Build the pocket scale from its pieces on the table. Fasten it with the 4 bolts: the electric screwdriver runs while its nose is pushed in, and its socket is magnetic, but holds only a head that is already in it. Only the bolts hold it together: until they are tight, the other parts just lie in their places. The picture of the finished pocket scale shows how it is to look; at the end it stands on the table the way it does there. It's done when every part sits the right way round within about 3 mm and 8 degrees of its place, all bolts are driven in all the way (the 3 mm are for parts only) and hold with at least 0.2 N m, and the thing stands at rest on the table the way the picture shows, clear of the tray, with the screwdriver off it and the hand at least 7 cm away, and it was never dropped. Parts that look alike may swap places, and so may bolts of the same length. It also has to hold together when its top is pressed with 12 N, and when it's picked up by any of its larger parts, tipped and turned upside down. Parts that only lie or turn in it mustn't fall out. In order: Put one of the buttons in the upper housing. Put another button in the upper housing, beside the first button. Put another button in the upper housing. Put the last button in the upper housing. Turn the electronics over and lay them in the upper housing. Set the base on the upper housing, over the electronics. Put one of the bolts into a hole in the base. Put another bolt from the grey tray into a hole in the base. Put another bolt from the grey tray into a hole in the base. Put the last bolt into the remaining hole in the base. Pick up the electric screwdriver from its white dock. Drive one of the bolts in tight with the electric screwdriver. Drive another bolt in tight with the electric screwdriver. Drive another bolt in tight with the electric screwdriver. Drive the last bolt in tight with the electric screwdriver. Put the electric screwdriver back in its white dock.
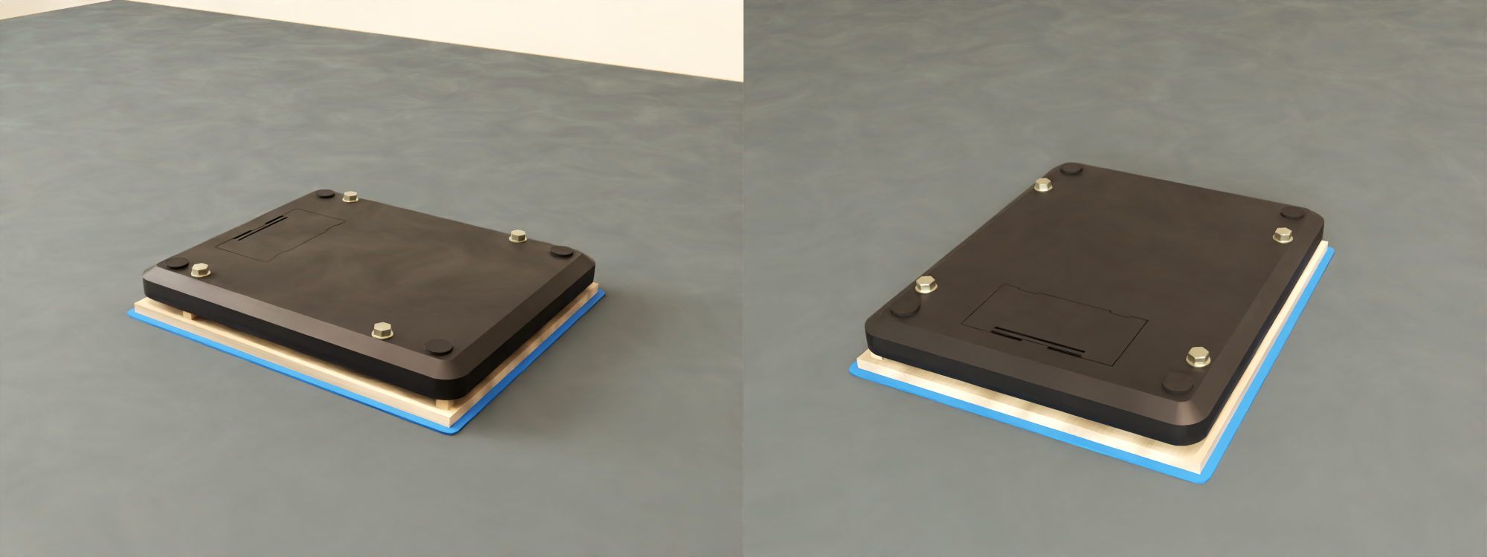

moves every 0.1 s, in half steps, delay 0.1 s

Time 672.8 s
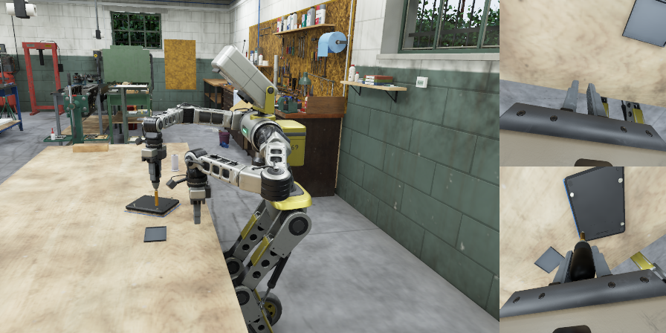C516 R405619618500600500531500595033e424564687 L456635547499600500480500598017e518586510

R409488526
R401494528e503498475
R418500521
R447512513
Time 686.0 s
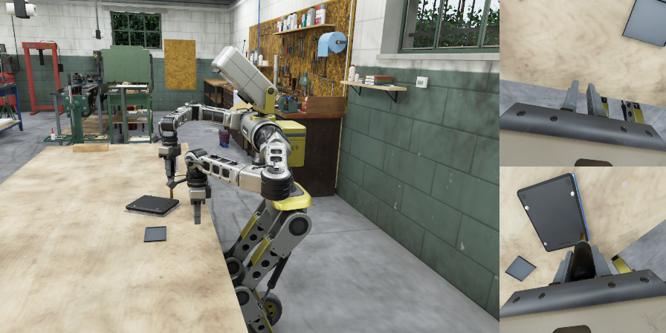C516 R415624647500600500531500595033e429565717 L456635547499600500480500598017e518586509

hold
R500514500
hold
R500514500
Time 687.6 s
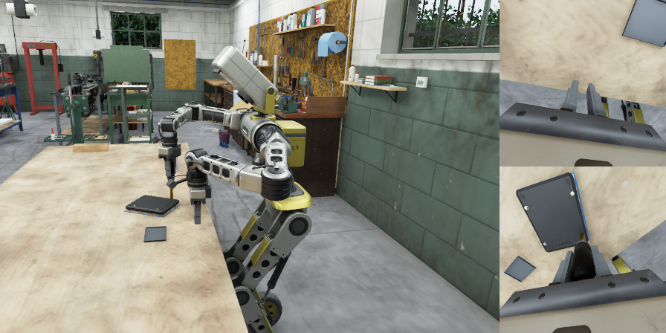C516 R415625647500600500531499595033e428566717 L457635547499600500480500598017e518586509

hold
hold
hold
hold
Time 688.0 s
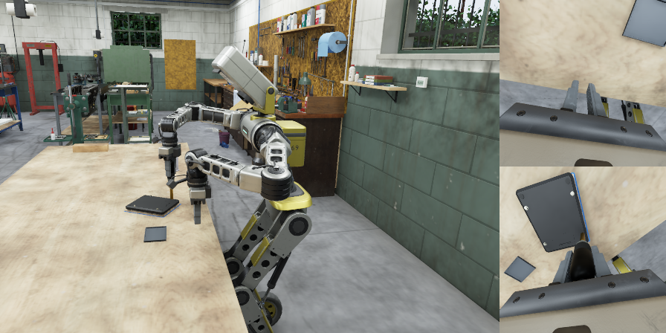C516 R415625647500600501531499595033e428566717 L456635547499600500480500598017e518586509

hold
hold
hold
hold
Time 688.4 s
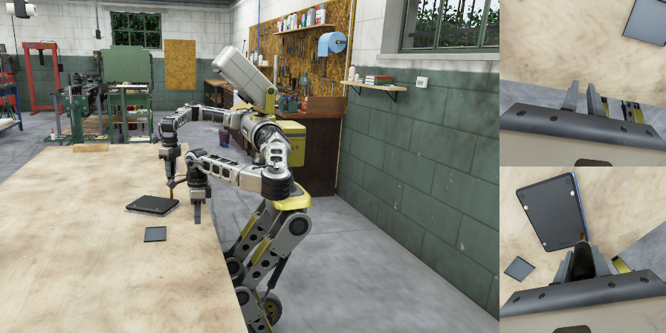C516 R415625647500600500530500595033e428566717 L456635547499600500480500598017e518586509

hold
hold
hold
hold
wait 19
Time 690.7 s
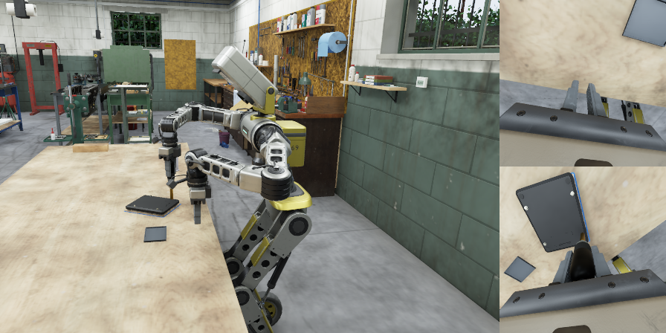C516 R415625647500600500531500595033e428566717 L456635547499600500480500598017e518586509

hold
hold
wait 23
R500514500
R500506500
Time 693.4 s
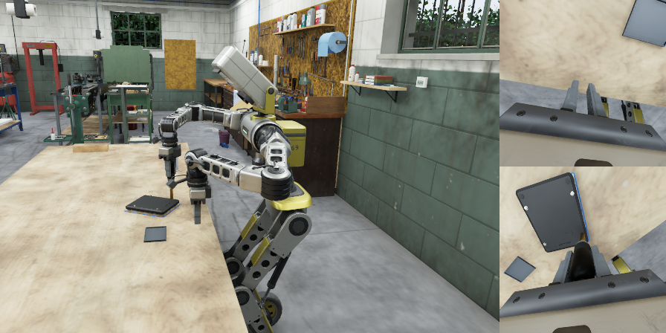C516 R415625647500600500531500595033e428566717 L456635547499600500480500598017e518586509

R500498500
R500494500
R500492500
R498488501
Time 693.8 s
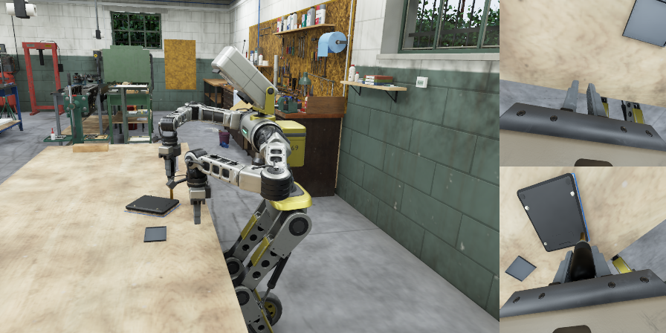C516 R415624647500600500531500595033e429566717 L456635547499600500480500598017e518586509

R498478501
R498464505
R498456516
R490464549
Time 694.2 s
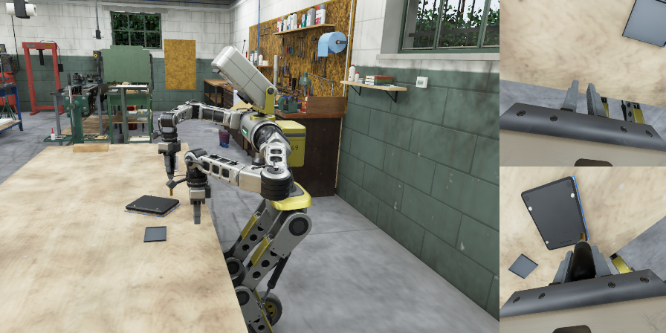C516 R414619648500600500531500595033e429564718 L456635547499600500480500598017e518586509

R487478583e533492571
R484486597
R484488597
R485488599
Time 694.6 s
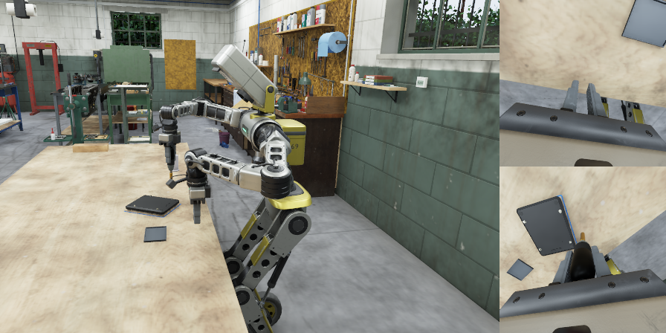C516 R411614665500600499531500595033e435562730 L456634547499600500480500598017e518584509

R483486602
R483486602
R485486599
R485484601
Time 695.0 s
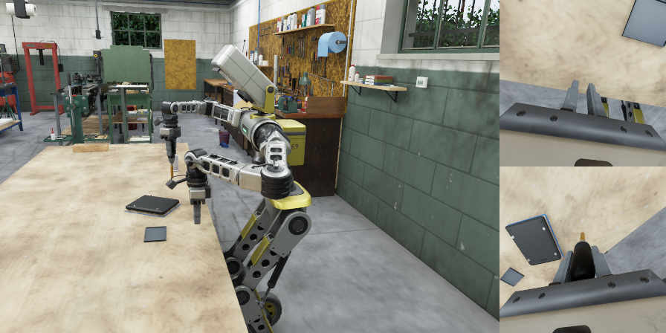C516 R408612686500600500531500595033e446564745 L456635547499600500480499598017e518585509

R484484604
R484486604
R485488601
R483486602
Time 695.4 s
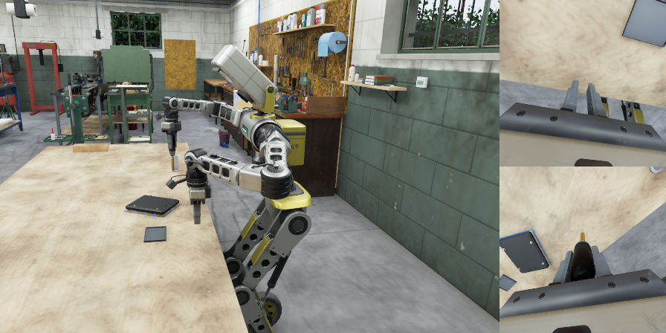C516 R405609709500600499531500595033e457566754 L456635547499600500480500598017e518585509

R483486600
R481486601
R482484603
R483482602
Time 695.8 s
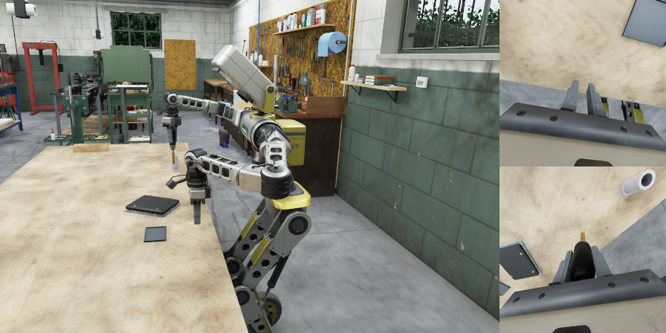C516 R401606730500600499531500595033e464568758 L456635547499600500480500598017e518585509

R485482601
R485484601
R485488601
R486490599e491488495
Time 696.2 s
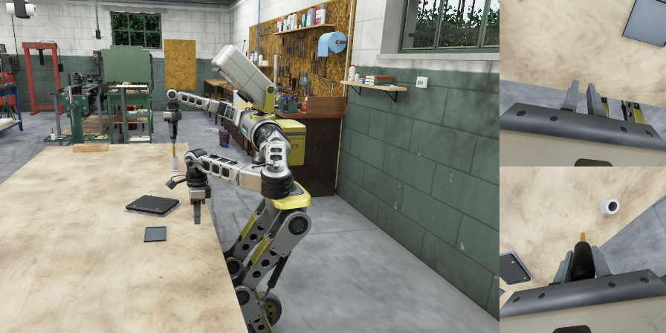C516 R398603752500600499531501595033e466568759 L456635547499600500480500598017e518585509

R486490597 Le500508500
R484496593e475486486
R483506580 Le500506500
R486516551
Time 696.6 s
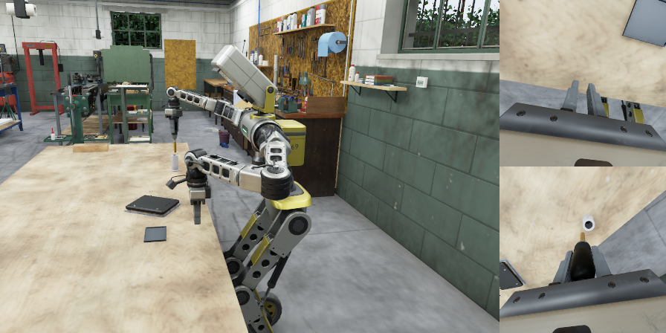C516 R395602773500600499531501595033e463566757 L456634547499600500480500598017e518585509

R494526522
R495516504
hold
hold
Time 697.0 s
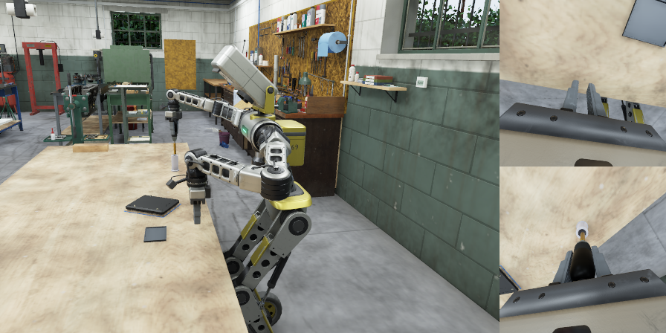C516 R394606778500600500531500595033e460566756 L456635547499600500480500598017e518586509

hold
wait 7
R500508500
R500524500
R500536500
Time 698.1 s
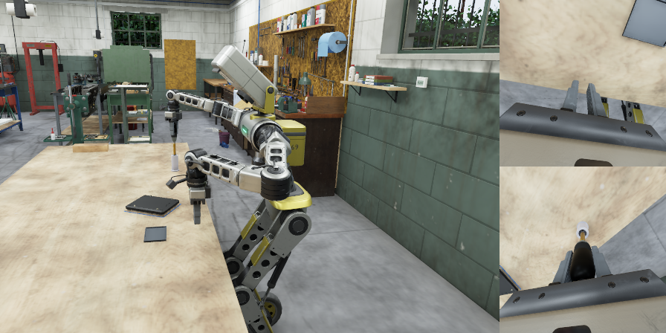C516 R393608777500600500531500595033e460567756 L456635547499600500480500598017e518586509

R499542498
R499546498e508506503
R499550498
R500548500
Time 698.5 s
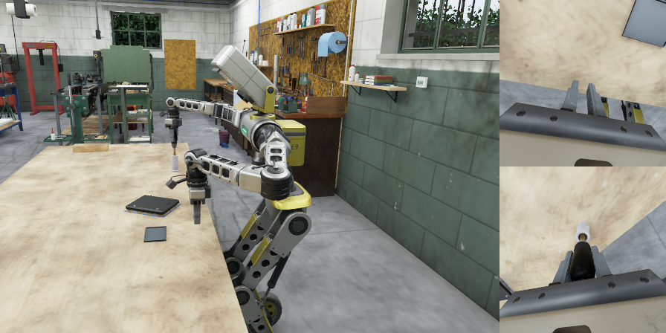C516 R393617777500600500531500595033e462569756 L456635547499600500480500598017e518585509

R502548499
R502538499
R502524499
R501514502
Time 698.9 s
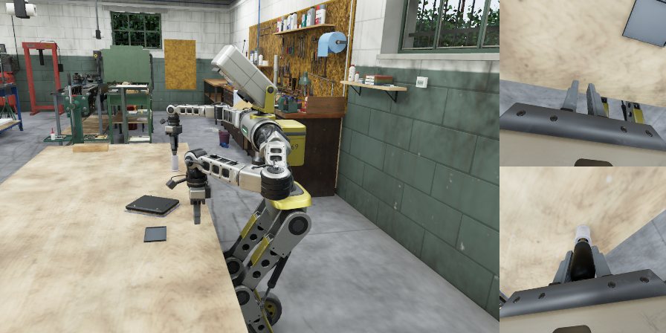C516 R393627777500600500531500595033e462571757 L456635547499600500480500598017e518585509

R501512502
R500508500
hold
hold
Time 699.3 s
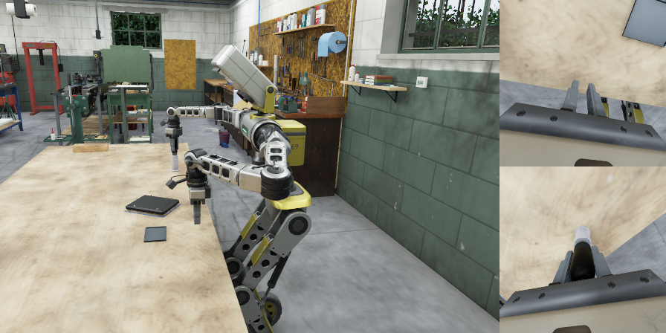C516 R393629777500600500531500595033e462572757 L456635547499600500480500598017e518585509

hold
hold
R502502499500500500527
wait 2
R500500500
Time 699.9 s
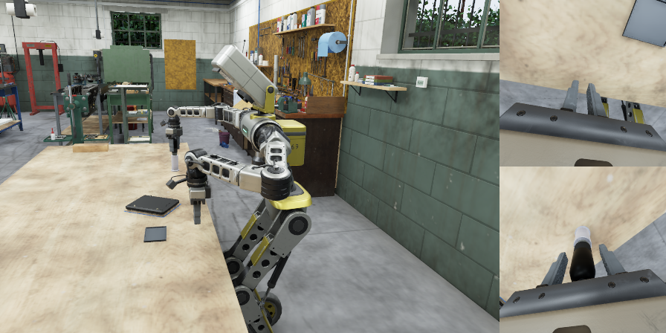C516 R393629777500600500531500595060e463572757 L456635547499600500480500598017e518585509

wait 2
R500498500
R500484500
R499466498
R498442501
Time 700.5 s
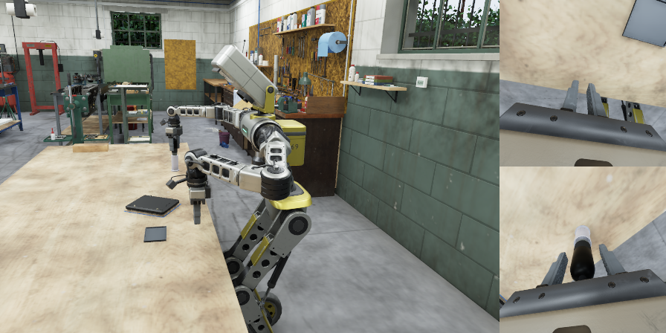C516 R393627777500600500531500595060e463572757 L456635547499600500480500598017e518585509

R499424503
R499418503
R500422500
R500440500
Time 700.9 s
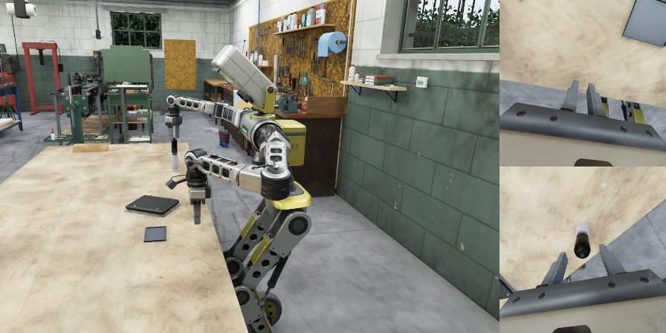C516 R393611778500600500531500595060e462568756 L456635547499600500480500598017e518585509

R500460500
R502480499
R500492500
hold
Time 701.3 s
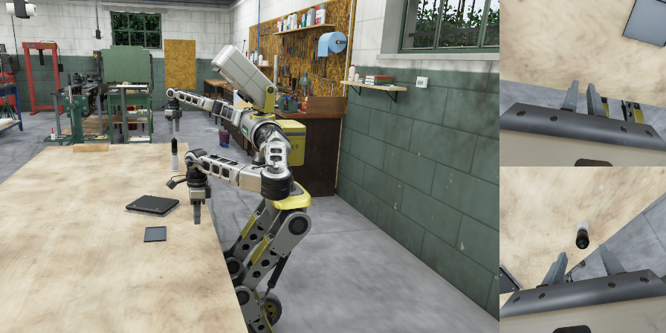C516 R393604778500600500531500595060e460566755 L456635547499600500480500598017e518585509

hold
hold
hold
hold
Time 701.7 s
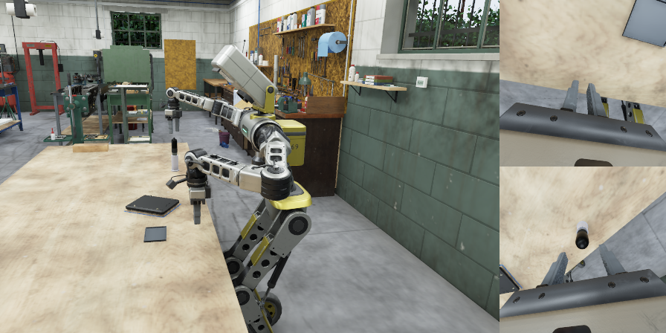C516 R393604778500600500531500595060e460566755 L456635547499600500480500598017e518585509

hold
hold
hold
hold
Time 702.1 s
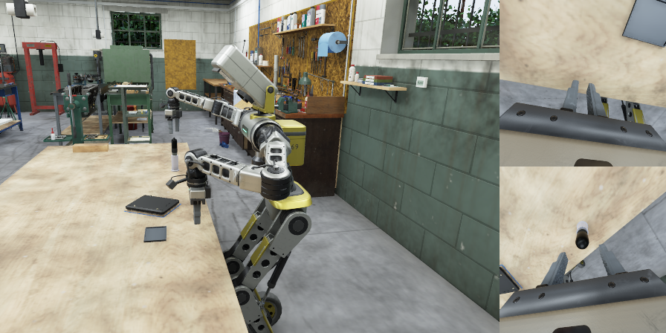C516 R393604778500600500531500595060e460566755 L456635547499600500480500598017e518585509

done
